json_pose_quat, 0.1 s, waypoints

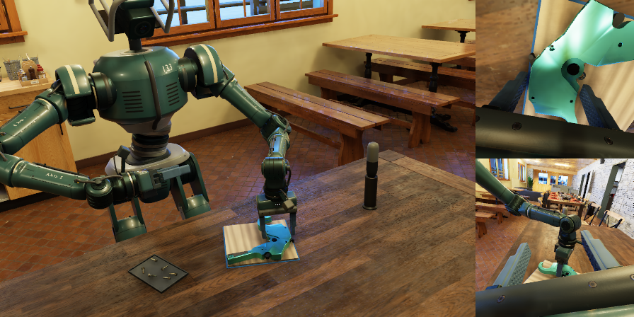R 413 -45 287, 0 100 0, 94 0 34, 73. L 479 208 32, 1 1 -100, -41 -91 -1, 76. Base. Camera 1382 -381 740, -81 43 -39, 49 87 -7
{"right": {"position": [0.413, -0.045, 0.287], "rotation": [0.406, -0.404, -0.578, -0.581], "gripper": 0.073}, "left": {"position": [0.479, 0.208, 0.032], "rotation": [0.005, -0.978, 0.209, -0.005], "gripper": 0.076}, "base": [0.000, 0.000, 0.000]}

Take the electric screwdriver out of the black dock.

{"right": {"position": [0.413, -0.044, 0.287], "rotation": [0.404, -0.401, -0.583, -0.580]}, "left": {"position": [0.479, 0.208, 0.062], "rotation": [0.004, -0.978, 0.208, -0.007]}}
